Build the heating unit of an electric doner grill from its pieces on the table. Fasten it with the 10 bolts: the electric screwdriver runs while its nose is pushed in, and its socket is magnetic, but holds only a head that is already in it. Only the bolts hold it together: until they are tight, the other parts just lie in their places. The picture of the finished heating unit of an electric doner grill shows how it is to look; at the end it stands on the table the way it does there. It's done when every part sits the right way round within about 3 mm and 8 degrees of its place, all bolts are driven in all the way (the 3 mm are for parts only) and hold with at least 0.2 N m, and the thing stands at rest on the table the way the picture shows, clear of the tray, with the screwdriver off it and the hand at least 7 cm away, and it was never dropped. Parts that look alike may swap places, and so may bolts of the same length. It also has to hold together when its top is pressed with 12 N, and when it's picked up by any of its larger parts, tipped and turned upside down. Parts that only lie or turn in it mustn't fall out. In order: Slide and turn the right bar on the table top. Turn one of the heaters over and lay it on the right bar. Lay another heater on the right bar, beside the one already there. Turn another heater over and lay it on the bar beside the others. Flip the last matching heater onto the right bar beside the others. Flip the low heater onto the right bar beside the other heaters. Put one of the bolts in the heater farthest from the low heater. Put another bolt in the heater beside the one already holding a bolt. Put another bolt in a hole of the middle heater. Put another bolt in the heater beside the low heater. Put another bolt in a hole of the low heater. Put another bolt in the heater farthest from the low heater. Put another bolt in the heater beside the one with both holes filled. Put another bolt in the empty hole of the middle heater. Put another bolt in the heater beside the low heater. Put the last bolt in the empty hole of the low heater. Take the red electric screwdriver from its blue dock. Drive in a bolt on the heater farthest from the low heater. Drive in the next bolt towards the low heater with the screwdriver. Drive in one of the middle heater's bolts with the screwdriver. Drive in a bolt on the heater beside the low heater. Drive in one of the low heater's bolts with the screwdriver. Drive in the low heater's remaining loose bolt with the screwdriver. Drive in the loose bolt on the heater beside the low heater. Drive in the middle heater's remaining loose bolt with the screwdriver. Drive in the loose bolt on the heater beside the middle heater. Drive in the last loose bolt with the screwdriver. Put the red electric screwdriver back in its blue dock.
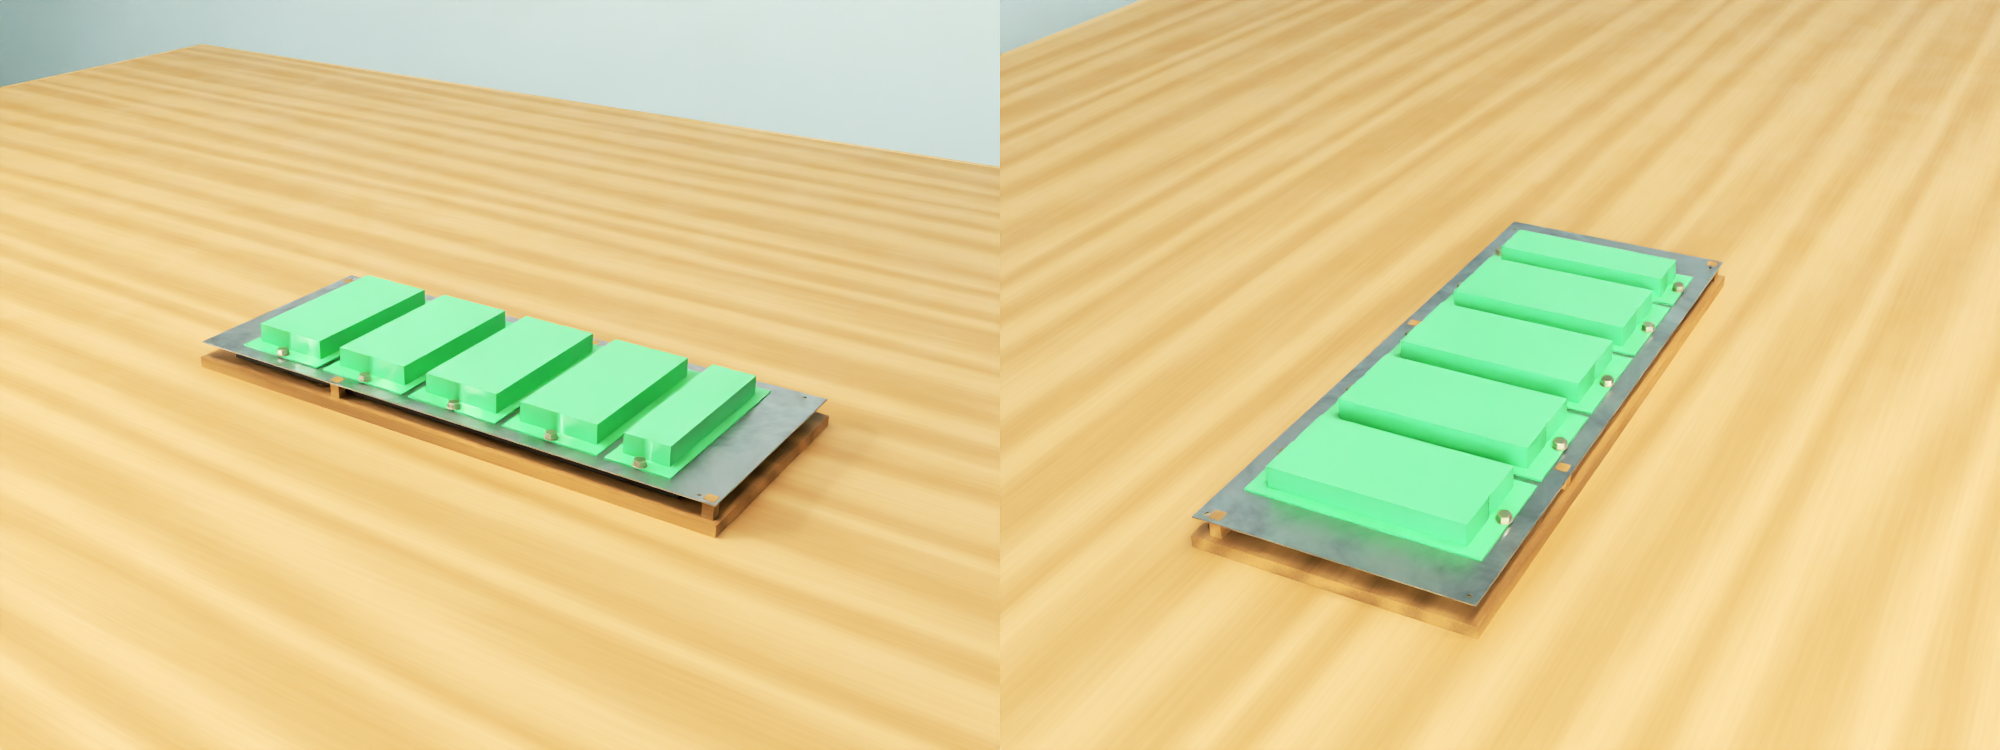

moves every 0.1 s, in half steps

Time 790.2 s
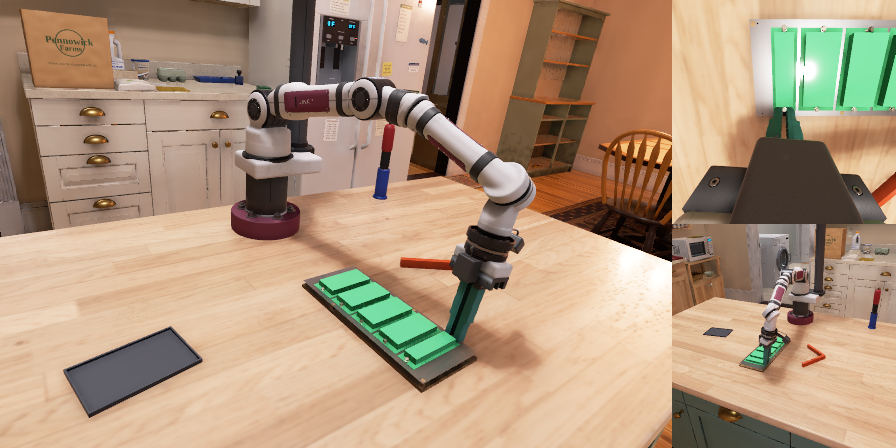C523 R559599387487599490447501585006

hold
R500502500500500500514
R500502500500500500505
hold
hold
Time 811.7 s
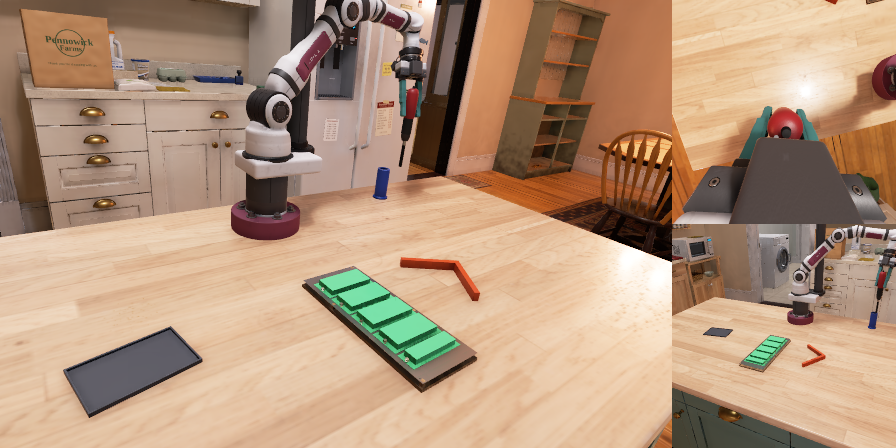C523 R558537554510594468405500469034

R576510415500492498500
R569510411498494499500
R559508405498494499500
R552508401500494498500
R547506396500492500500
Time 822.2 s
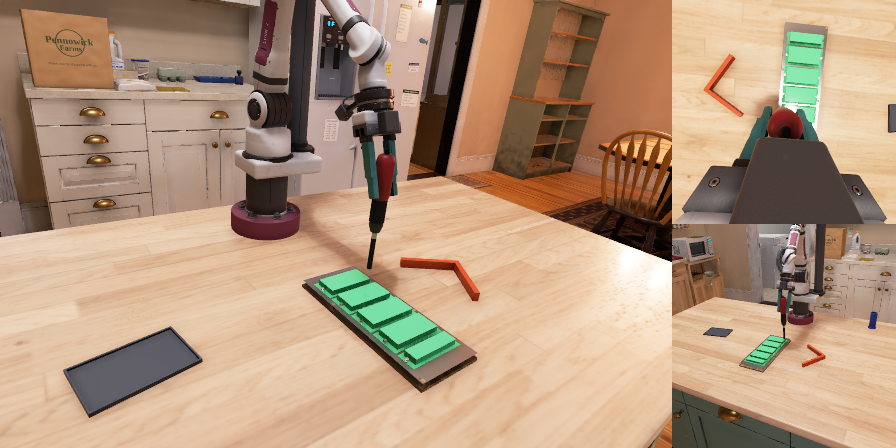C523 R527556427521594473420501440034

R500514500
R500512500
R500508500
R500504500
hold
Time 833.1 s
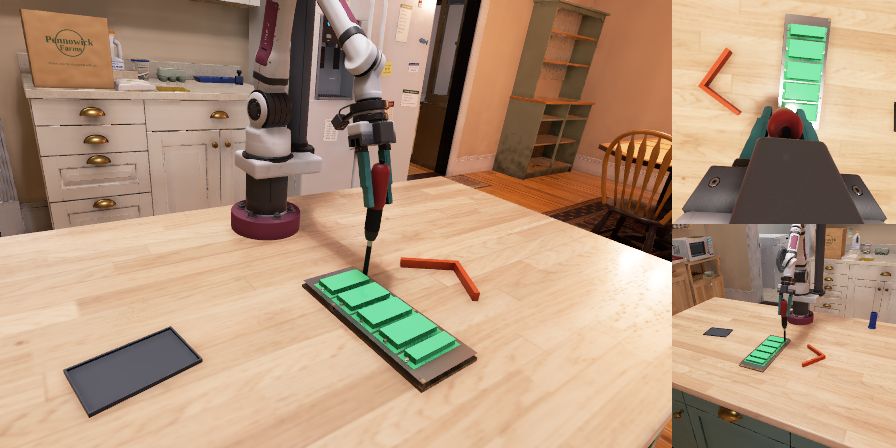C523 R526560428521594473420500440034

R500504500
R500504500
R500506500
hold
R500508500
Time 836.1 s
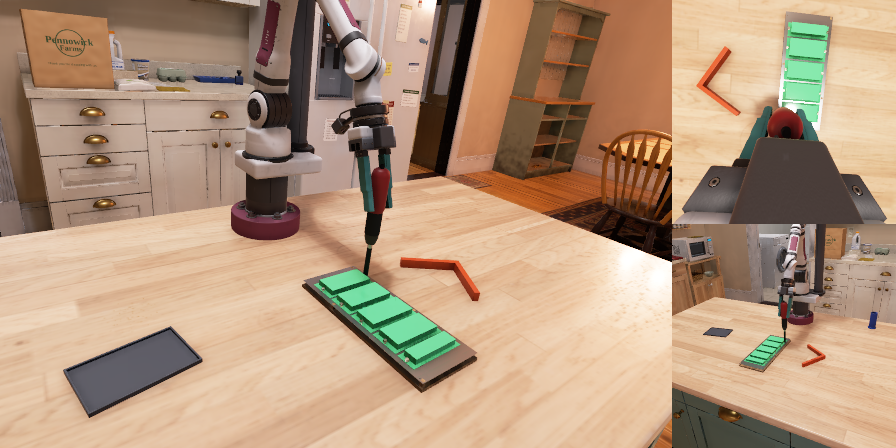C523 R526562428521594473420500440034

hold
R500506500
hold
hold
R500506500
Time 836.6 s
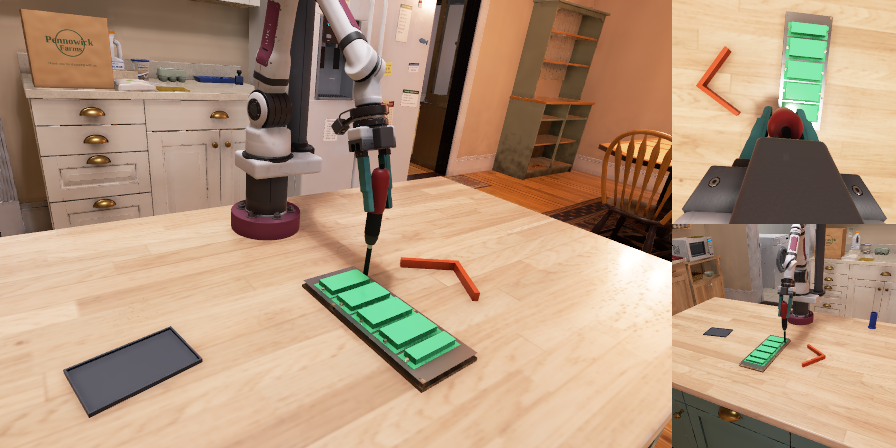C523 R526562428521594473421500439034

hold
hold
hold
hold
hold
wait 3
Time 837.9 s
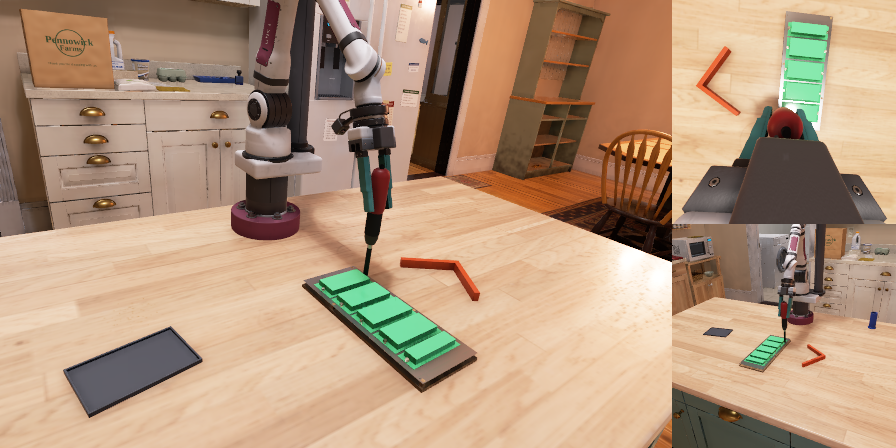C523 R526562428521594473420500440034

hold
hold
R500502500
R500492500
R500484500
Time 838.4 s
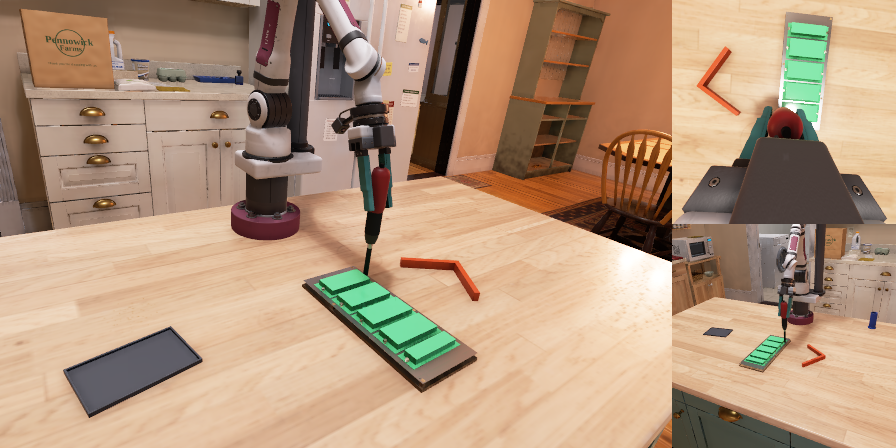C523 R526561428521594473420500440034

R500480500
R505478495
R513484485
R522490472
R529494460
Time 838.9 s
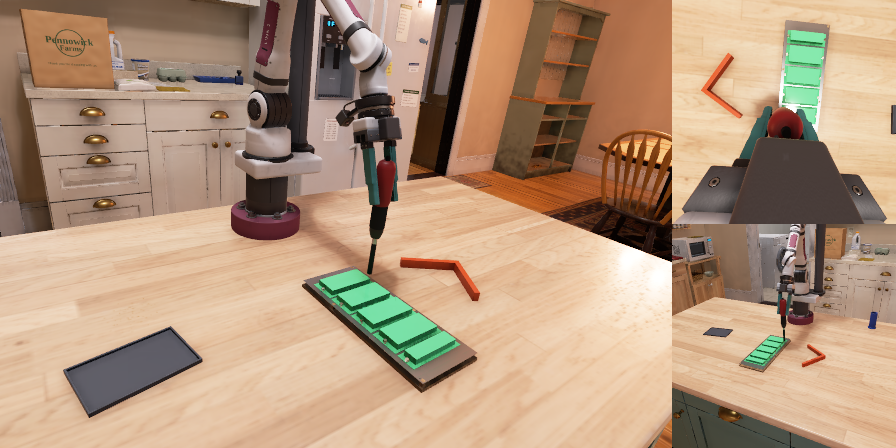C523 R529558425520594474420501440034

R532498455
R531500459
R525500467
R516500480
R510502489
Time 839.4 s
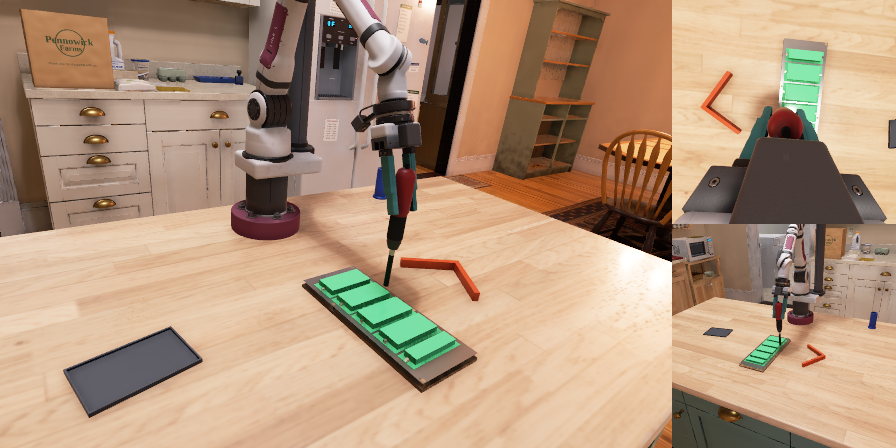C523 R535558416521594474420501440034

R505500495
hold
hold
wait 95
R499498502
R495500505
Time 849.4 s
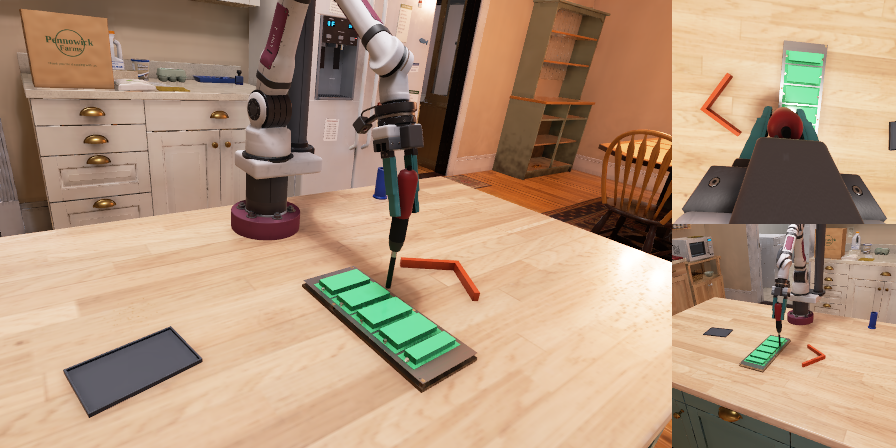C523 R536559416521594473420501440034

R494500508
R496502507
R495504505
R497506503
R498504500
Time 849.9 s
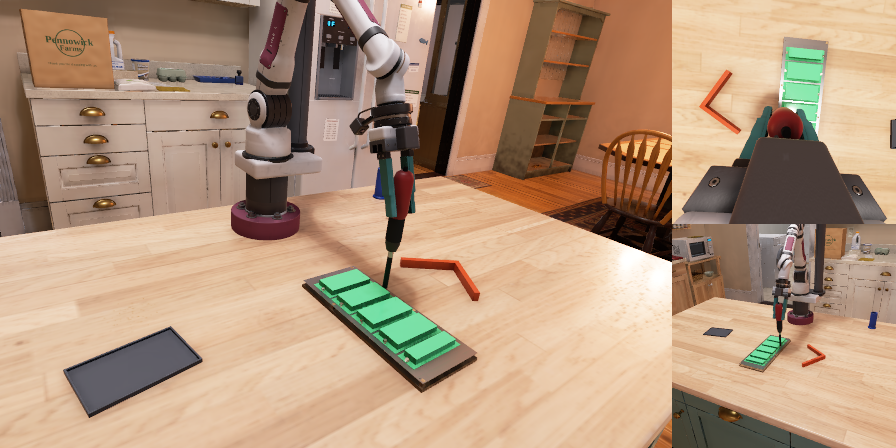C523 R535560417521594473420501440034

R500504500
R500504500
R500504500
R500504500
R500504500
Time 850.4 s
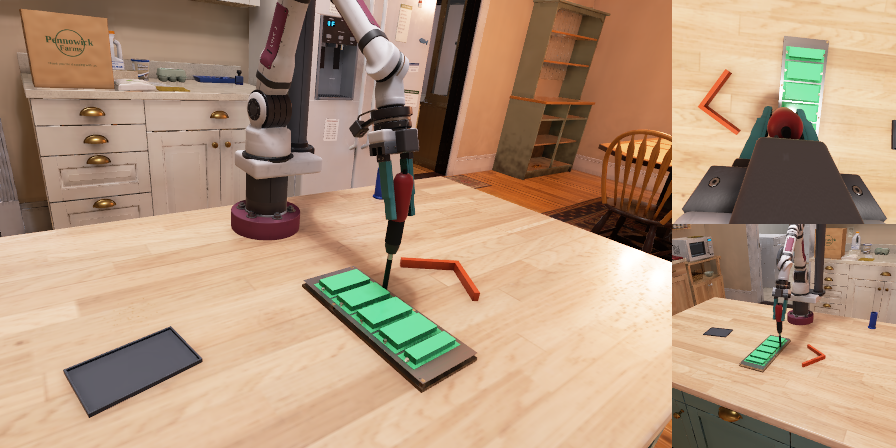C523 R535561417521594473420501440034

R500506500
R500508500
R500508500
R500508500
R500508500
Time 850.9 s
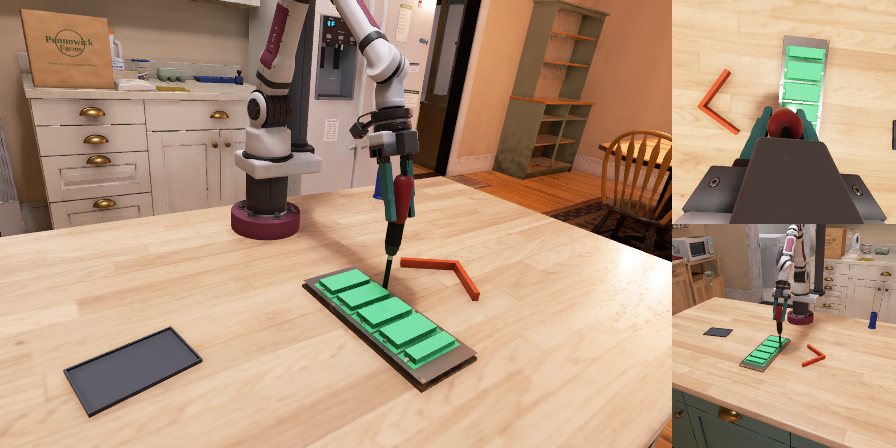C523 R535561417521594474420500440034

hold
hold
hold
hold
hold
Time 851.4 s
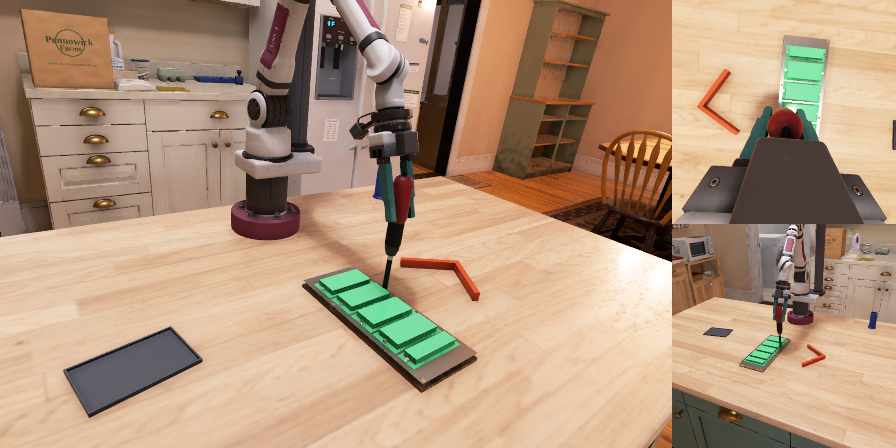C523 R535562417521594473420500440034

hold
R500508500
hold
hold
hold
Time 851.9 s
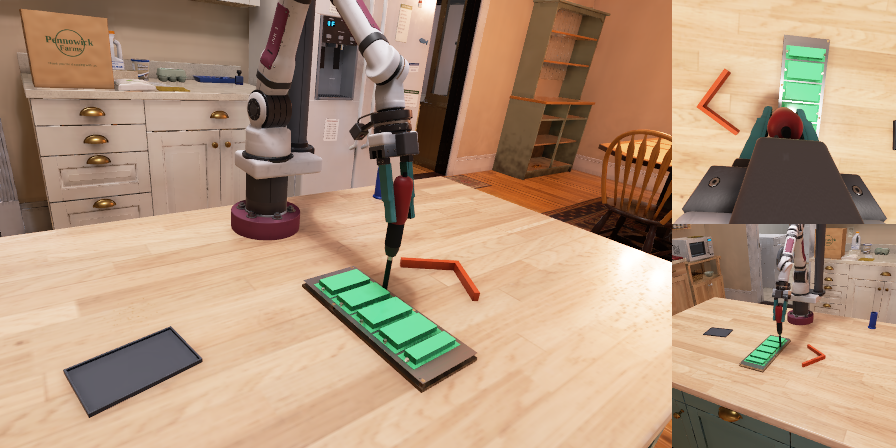C523 R535562417521594473420500440034

hold
hold
hold
hold
hold
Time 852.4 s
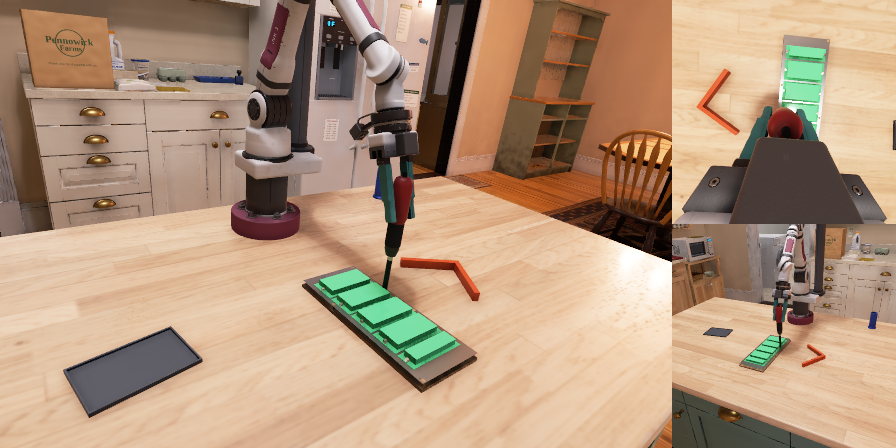C523 R535562417521594473420500440034

hold
R500508500
hold
hold
hold
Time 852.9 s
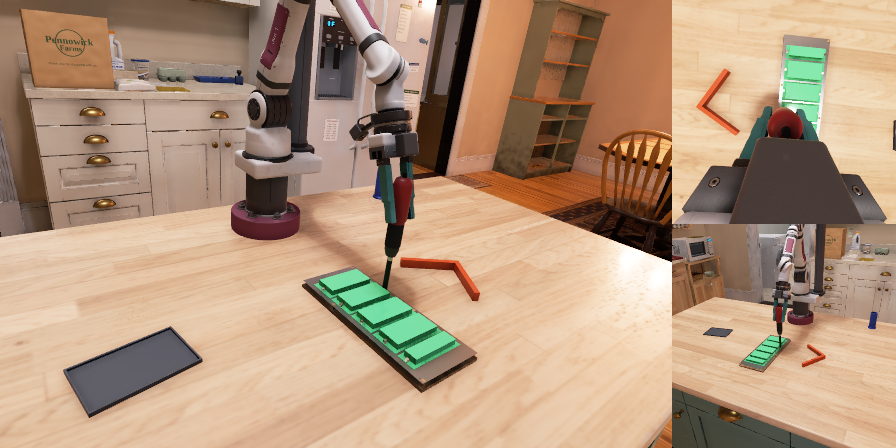C523 R535562417521594473420500440034

hold
hold
hold
hold
hold
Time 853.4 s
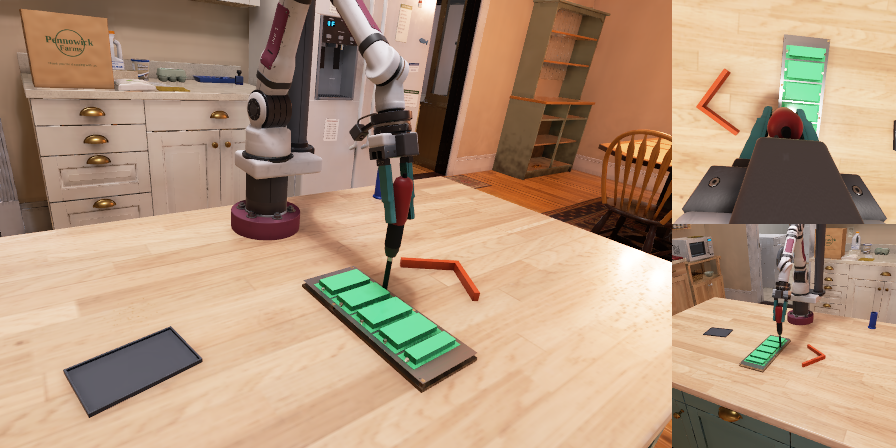C523 R535562417521594474420500440034

hold
hold
hold
R500506500
hold
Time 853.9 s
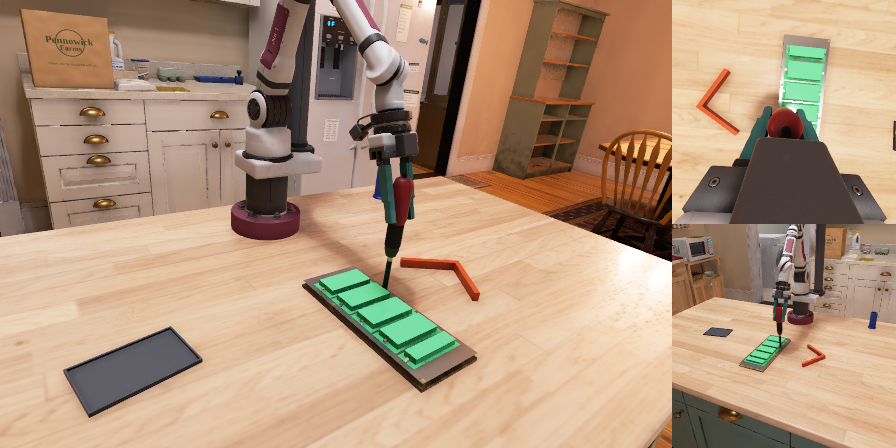C523 R535562417521594473420500439034

hold
hold
hold
hold
hold
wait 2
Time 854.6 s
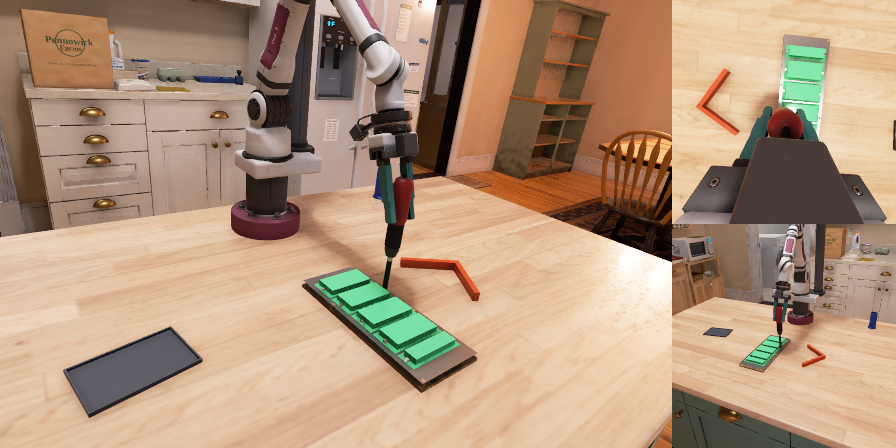C523 R535562417521594473420500440034

hold
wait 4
R500496500
R500486500
R500482500
R501476498
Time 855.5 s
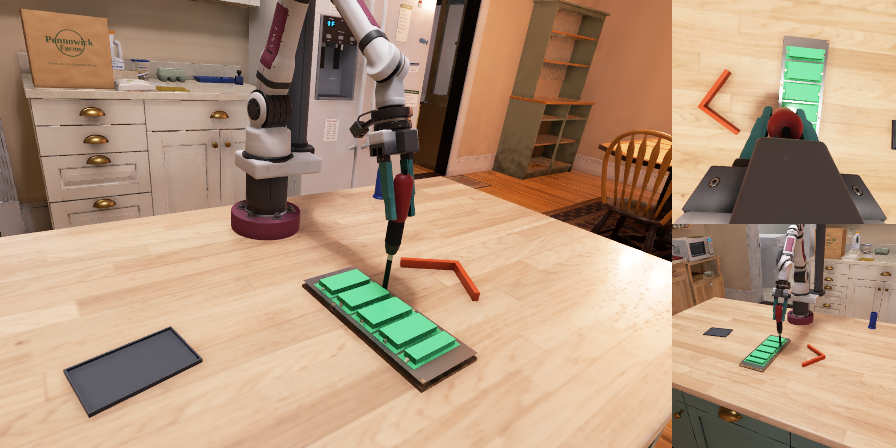C523 R535560417521594474420500440034

R509480487
R517488477
R526494465
R533496457
R533498457
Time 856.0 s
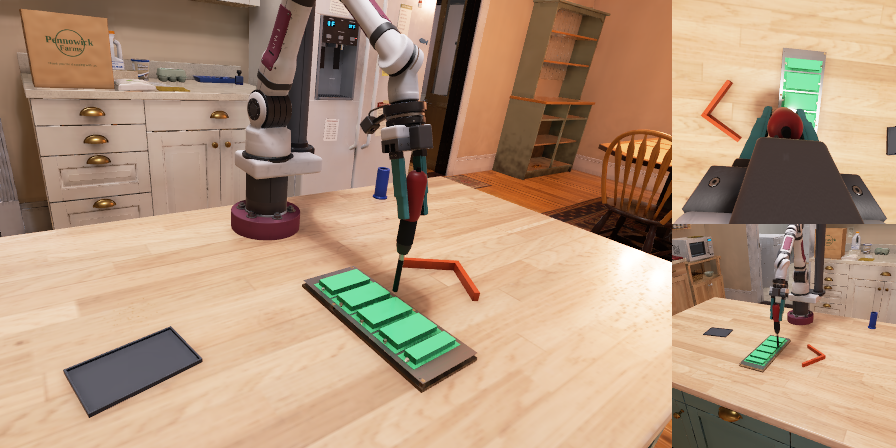C523 R540558410520594474420501440034

R528500464
R520502474
R513502485
R504500493
hold
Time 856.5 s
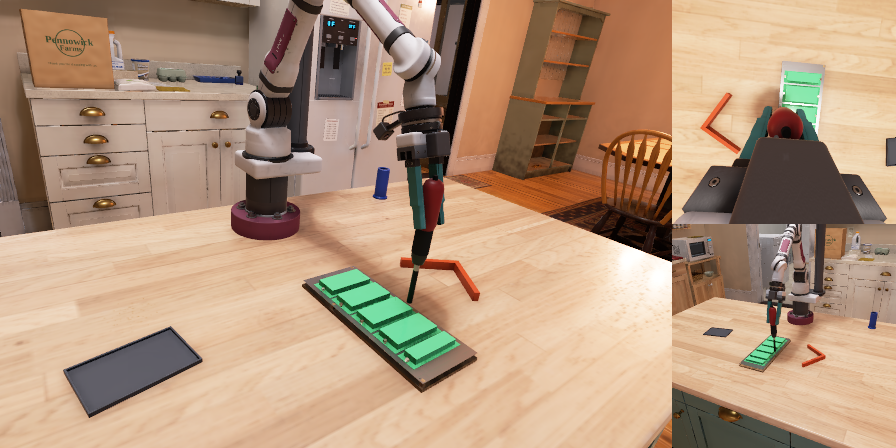C523 R544559404521594474420501440034

hold
R500498500
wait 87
R499498502
R496500507
R494502510
R494504508
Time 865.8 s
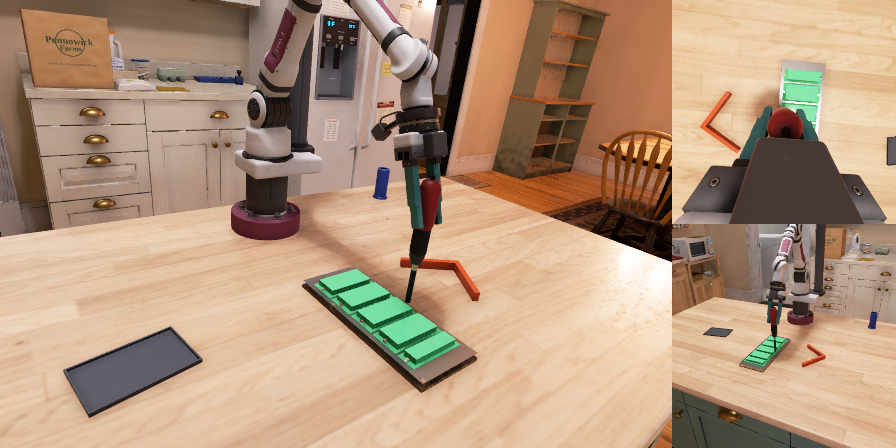C523 R544559406521594473420501440034

R497504503
R499504502
R500504500
R500504500
R500504500
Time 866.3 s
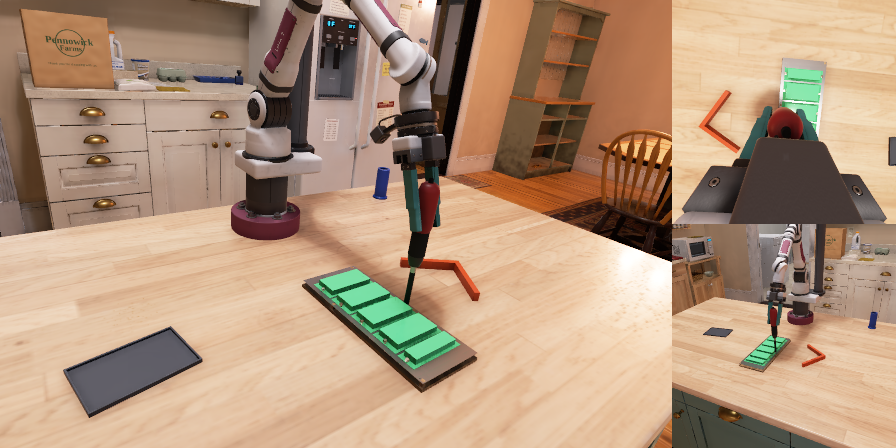C523 R543560406521594474420501440034

R498504500
R500504500
R500506500
R500508500
R500508500
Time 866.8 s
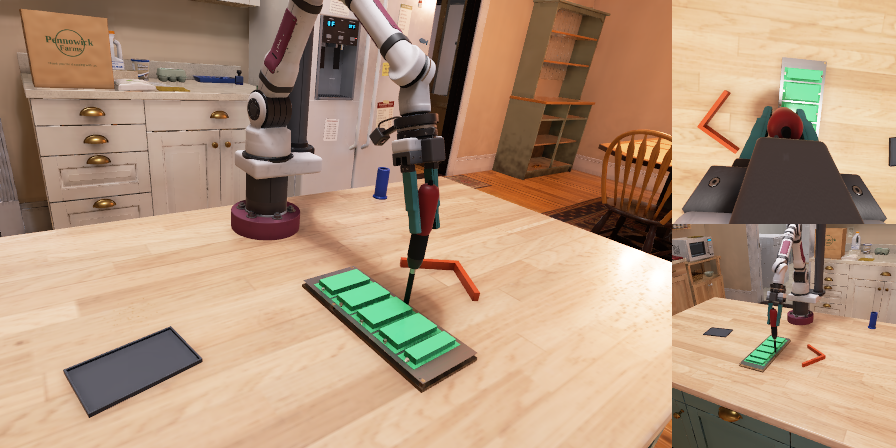C523 R543561406521594473420500440034

R500508500
hold
R500508500
hold
hold
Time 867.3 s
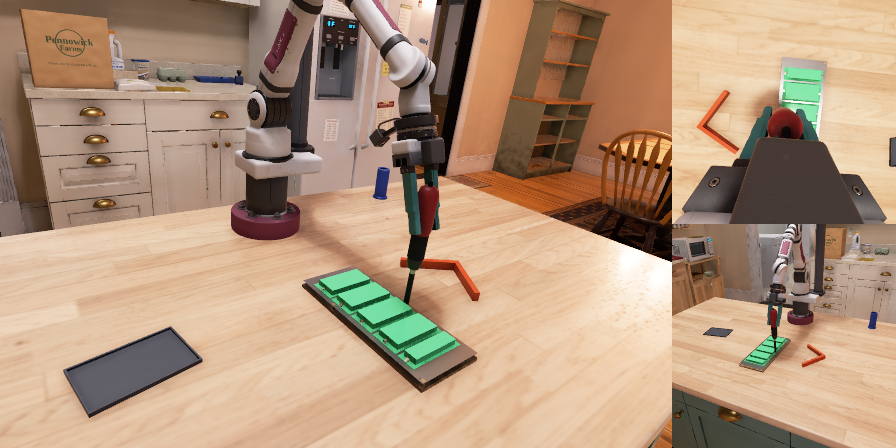C523 R543562406521594473420500440034

hold
hold
hold
hold
R500506500
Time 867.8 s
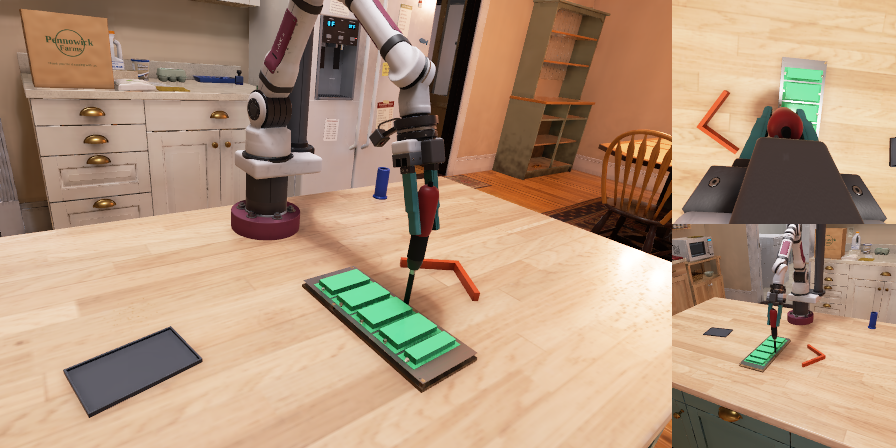C523 R543562406521594473420500440034

hold
hold
R500506500
hold
hold
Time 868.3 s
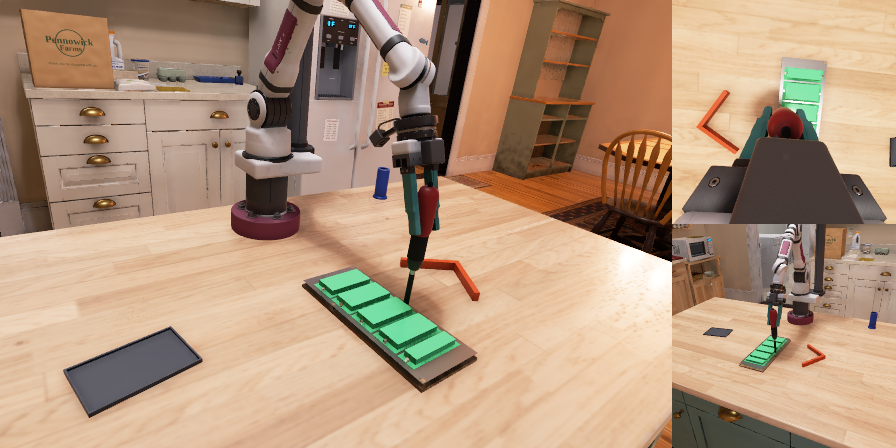C523 R543562406521594473420500440034

R500506500
hold
R500508500
hold
hold
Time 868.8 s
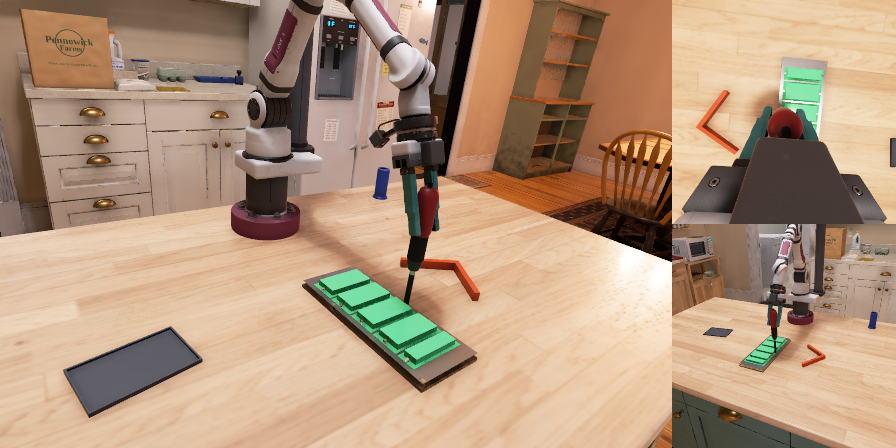C523 R543562406521594473420500440034

hold
hold
hold
hold
hold
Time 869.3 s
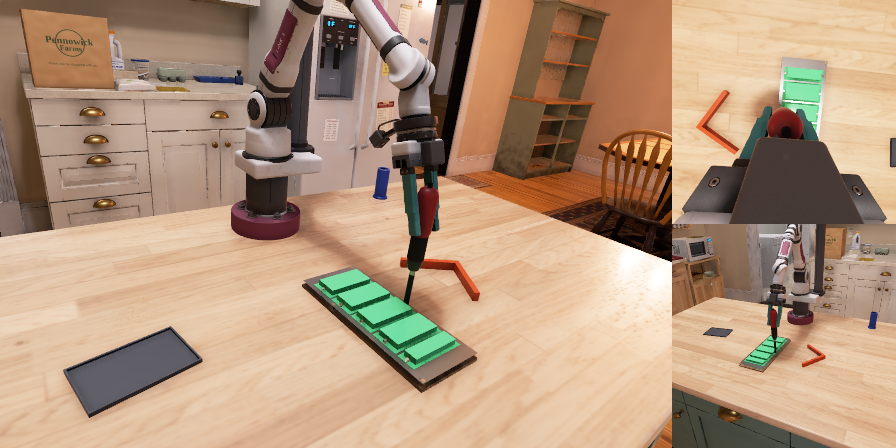C523 R543562406521594473420500440034

hold
R500506500
hold
hold
hold
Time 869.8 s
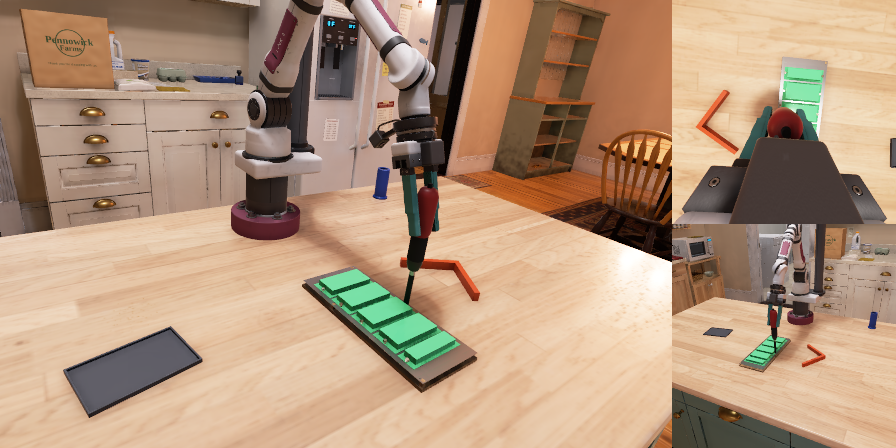C523 R543562406521594473421500439034

R500506500500500500500
hold
hold
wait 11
R500498500
R500488500
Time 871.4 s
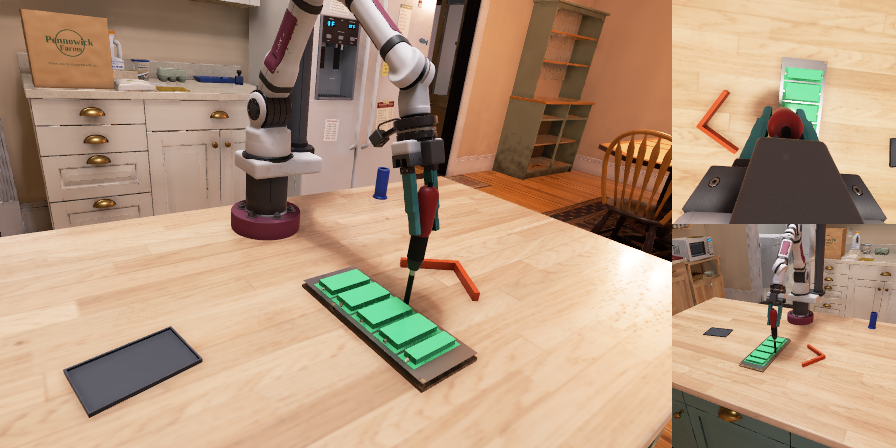C523 R543561406521594473421500439034

R500482500
R501476498
R508478490
R516486480
R525492467
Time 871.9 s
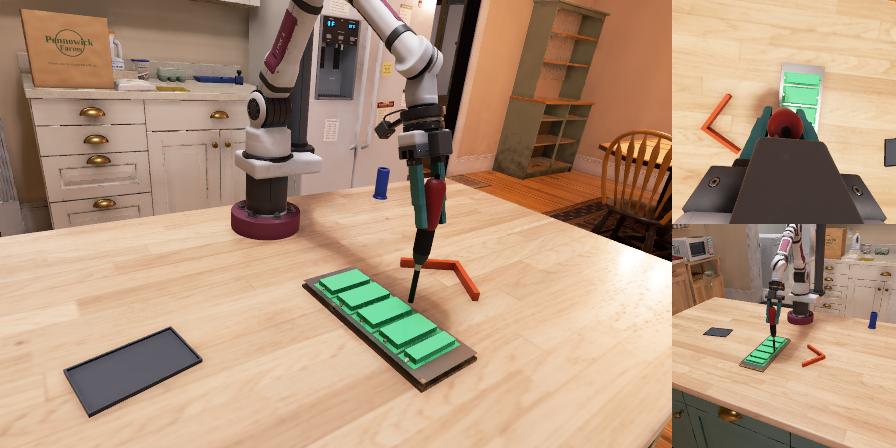C523 R545558403520594474420500439034

R531496457
R533500457
R530500462
R522500472
R514502482
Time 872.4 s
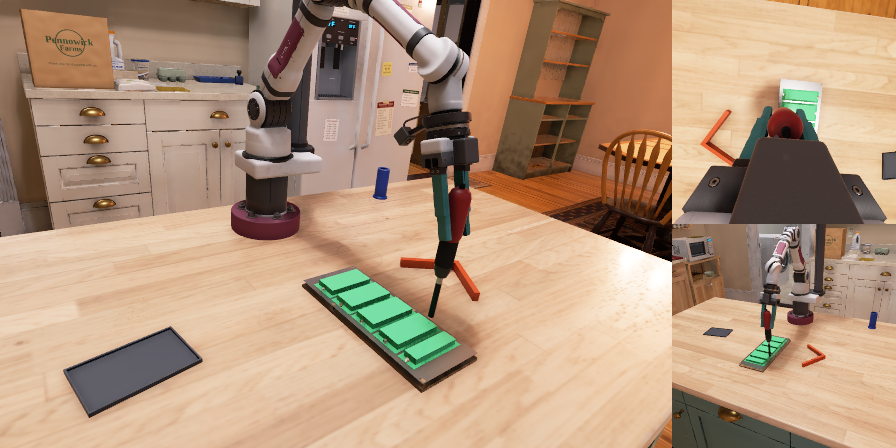C523 R552558394520594474420500439034

hold
hold
R500498500
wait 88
R499500502
R496500507
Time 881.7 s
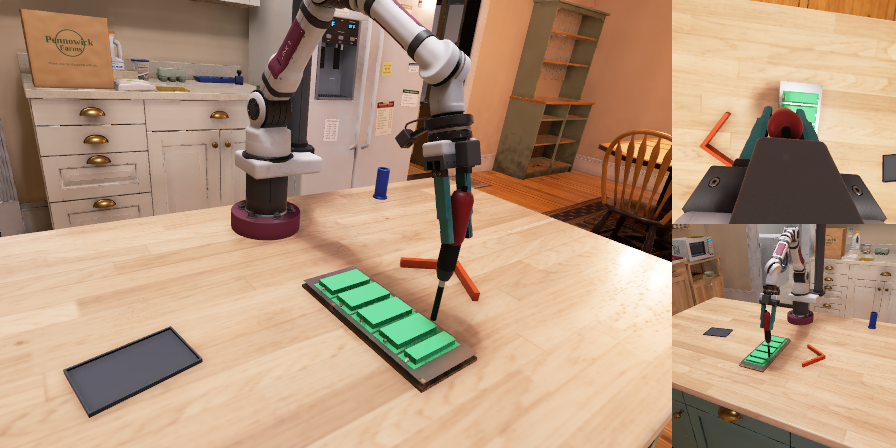C523 R553559393521594473421500439034

R494502510
R496502507
R497504503
R498504500
R498504500
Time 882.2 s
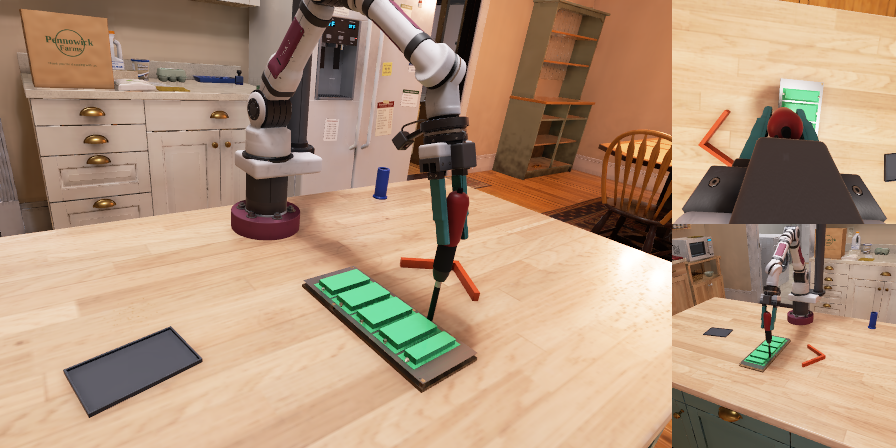C523 R552560394521594473421500439034

R500504500
R500504500
R500504500
R500504500
R500506500
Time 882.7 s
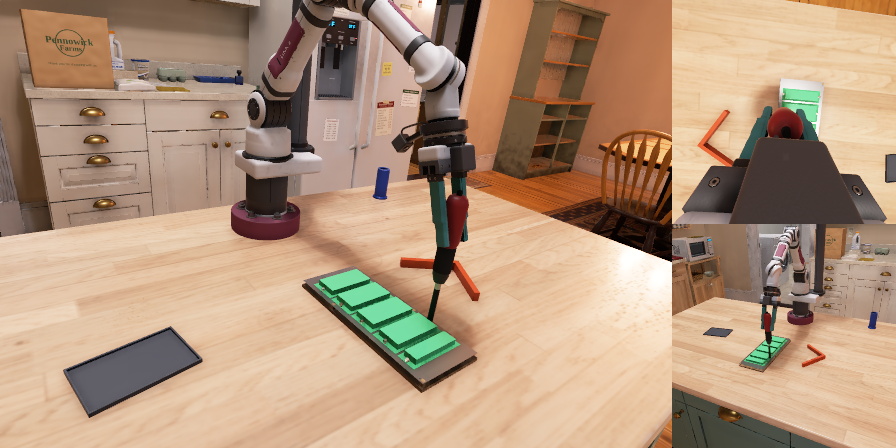C523 R552561394521594473421501439034

hold
R500508500
R500508500
R500508500
R500508500
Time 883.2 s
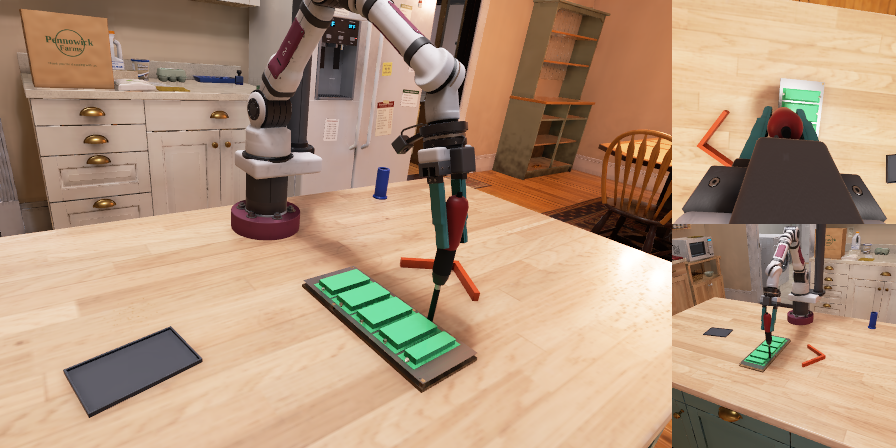C523 R552561394521594473421501439034

hold
hold
hold
hold
hold
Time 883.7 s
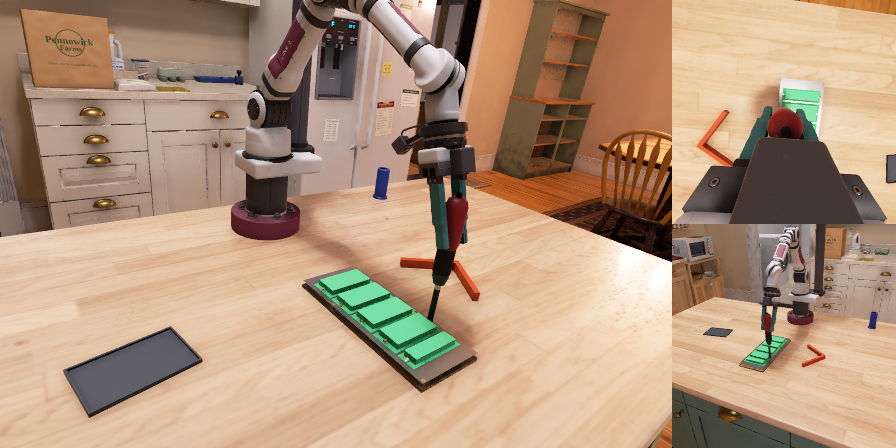C523 R552562394521594473420500439034

R500508500
hold
hold
hold
hold
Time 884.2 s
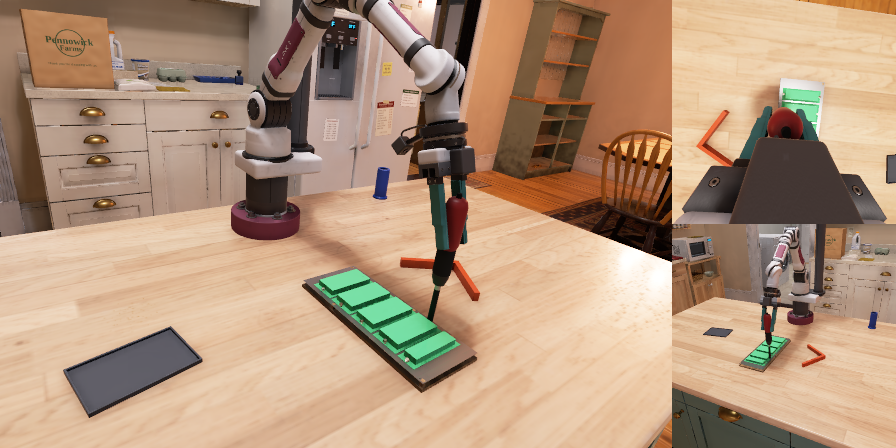C523 R552562394521594473421500439034

hold
hold
hold
R500508500
hold
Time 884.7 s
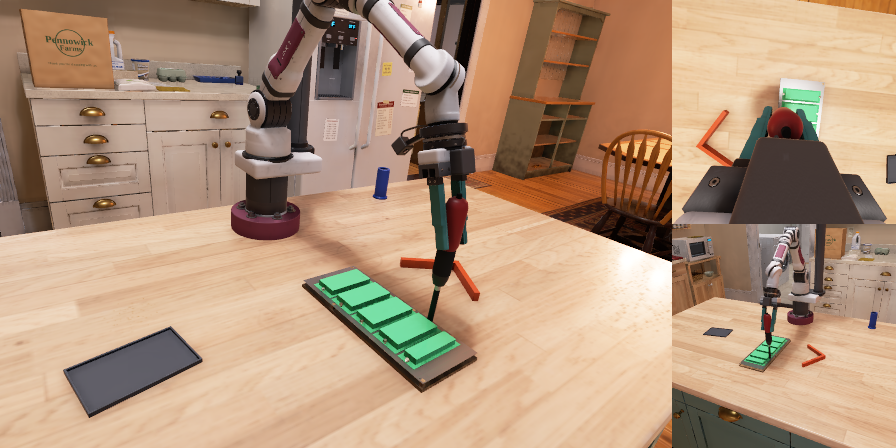C523 R552562394521594473421500439034

hold
hold
hold
hold
hold
